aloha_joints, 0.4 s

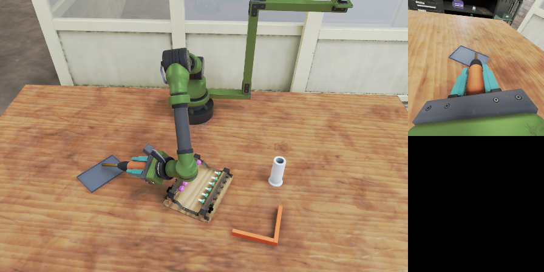R joints 5 51 12 89 -99 115 -92, 397 -158 85, -38 -83 -41, -91 24 35, 32. Camera 1109 109 884, -74 -4 -68, -6 100 0
[0.094, 0.895, 0.206, 1.549, -1.727, 2.000, -1.608, 0.34]

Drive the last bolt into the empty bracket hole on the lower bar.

[0.076, 0.897, 0.200, 1.536, -1.726, 2.017, -1.622, 0.16]
